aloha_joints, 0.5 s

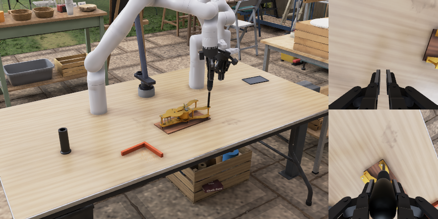R joints 60 40 23 61 -15 77 -159, 453 119 248, 5 5 -100, 86 -50 2, 34. L joints 10 8 2 127 0 44 -19, 338 286 171, 0 0 -100, 20 -98 0, 11. Camera 1775 -952 876, -77 47 -44, 52 85 -1
[0.175, 0.137, 0.030, 2.223, -0.008, 0.777, -0.337, 0.13, 1.041, 0.700, 0.400, 1.072, -0.263, 1.350, -2.784, 0.40]

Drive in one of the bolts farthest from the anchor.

[0.176, 0.137, 0.030, 2.222, -0.008, 0.777, -0.337, 0.13, 1.028, 0.691, 0.393, 1.046, -0.275, 1.389, -2.780, 0.28]
